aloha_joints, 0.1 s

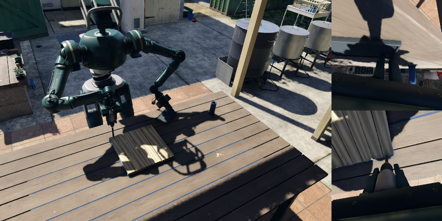R joints 55 36 -71 117 63 -100 78, 369 -117 144, 1 0 -100, -7 -100 0, 34. L joints 51 65 -121 121 -17 -81 -56, 329 358 20, 68 37 -64, -37 92 13, 11. Torso joints 439. Base. Camera 1442 -494 1104, -64 46 -61, 54 84 6
[0.899, 1.133, -2.119, 2.107, -0.302, -1.406, -0.980, 0.10, 0.956, 0.635, -1.231, 2.050, 1.103, -1.741, 1.357, 0.31, 0.439, 0.000, 0.000, 0.000]

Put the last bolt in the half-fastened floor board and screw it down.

[0.900, 1.134, -2.119, 2.107, -0.301, -1.405, -0.981, 0.10, 0.949, 0.637, -1.233, 2.045, 1.103, -1.731, 1.350, 0.22, 0.439, 0.000, 0.000, 0.000]
